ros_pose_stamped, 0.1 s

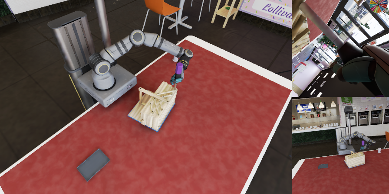R 428 187 257, -35 -94 -8, 94 -34 -3, 0, tips 31 55 86, 16 29 61, 5 28 60. Base. Camera 761 -390 946, -40 46 -79, 74 67 1
pose: {position: {x: 0.4276, y: 0.1867, z: 0.2571}, orientation: {x: 0.595, y: 0.428, z: -0.564, w: 0.380}}
gripper: {position: 0.0000}
thumb: {thumb_x: 0.0306, thumb_y: 0.0547, thumb_z: 0.0856}
index: {index_x: 0.0164, index_y: 0.0289, index_z: 0.0609}
middle: {middle_x: 0.0046, middle_y: 0.0280, middle_z: 0.0600}
base: {forward: 0.0000, left: 0.0000, turn_left: 0.000}

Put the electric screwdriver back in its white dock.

pose: {position: {x: 0.4274, y: 0.1864, z: 0.2583}, orientation: {x: 0.592, y: 0.428, z: -0.567, w: 0.381}}
thumb: {thumb_x: 0.0284, thumb_y: 0.0595, thumb_z: 0.0828}
index: {index_x: 0.0183, index_y: 0.0369, index_z: 0.0448}
middle: {middle_x: 0.0049, middle_y: 0.0371, middle_z: 0.0466}
base: {forward: 0.0002, left: -0.0001, turn_left: 0.000}
